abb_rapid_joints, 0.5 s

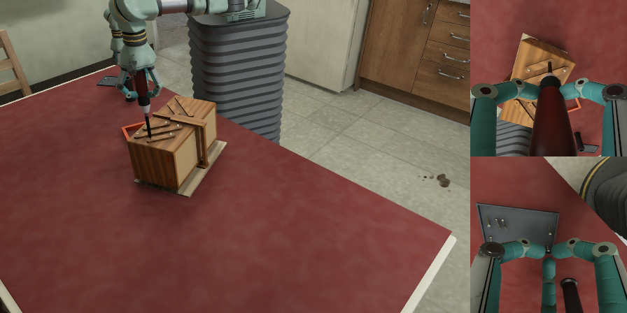R joints 68 39 -85 99 -139 100 83, 489 -201 75, 0 0 -100, -58 81 0, 11, tips 0 -14 133, 12 7 133, -12 7 133. L joints 115 59 -117 56 -115 113 -33, 517 578 324, 1 1 -100, 99 17 1, 26, tips 0 23 132, 18 -9 132, -17 -8 132. Torso joints 399. Base. Camera 634 1547 835, -29 -74 -61, -93 37 -1
T_ROB_R: MoveAbsJ [68.1,39.4,-85.0,98.7,-139.1,100.4,82.9], vmax, fine, tool0;
T_ROB_R: g_MoveTo 11.0;
T_ROB_R: Set_thumb [0.0,-13.5,132.7];
T_ROB_R: Set_index [11.5,6.6,132.8];
T_ROB_R: Set_middle [-11.6,7.0,132.6];
T_ROB_L: MoveAbsJ [115.4,58.9,-117.0,55.8,-114.7,113.1,-33.4], vmax, fine, tool0;
T_ROB_L: g_MoveTo 25.7;
T_ROB_L: Set_thumb [0.0,22.9,131.7];
T_ROB_L: Set_index [18.2,-9.3,131.7];
T_ROB_L: Set_middle [-17.3,-8.4,131.6];
Set_torso [399.0];
Set_base [0.0,0.0,0.0];

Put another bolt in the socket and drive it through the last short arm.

T_ROB_R: MoveAbsJ [68.1,39.5,-85.0,98.8,-139.1,100.3,82.9], vmax, fine, tool0;
T_ROB_R: g_MoveTo 11.1;
T_ROB_R: Set_thumb [0.0,-13.6,132.7];
T_ROB_R: Set_index [11.7,6.6,132.8];
T_ROB_R: Set_middle [-11.7,7.1,132.6];
T_ROB_L: MoveAbsJ [115.3,58.6,-117.0,55.3,-114.6,113.1,-33.7], vmax, fine, tool0;
T_ROB_L: g_MoveTo 11.0;
T_ROB_L: Set_thumb [0.0,7.1,120.9];
T_ROB_L: Set_index [0.3,1.8,116.8];
T_ROB_L: Set_middle [0.7,1.6,117.7];
Set_base [0.1,0.0,0.0];
